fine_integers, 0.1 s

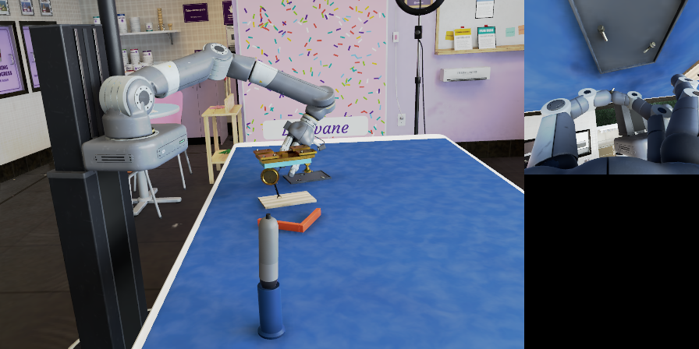R 393 387 44, -51 -36 -78, 35 -92 20, 0, tips 0 -13 158, 30 105 171, 0 8 160, -30 106 171. Base. Camera 780 -1210 504, -26 92 -28, 96 26 -6
39283,38714,4378,26860,3968,-8465,0,0,-1270,15766,3035,10476,17068,0,843,15987,-3034,10555,17082,0,0,0

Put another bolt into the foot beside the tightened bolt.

39509,37948,5849,28460,3532,-6002,0,0,-1059,15654,3034,10483,17061,0,597,15908,-3034,10576,17054,2,5,0
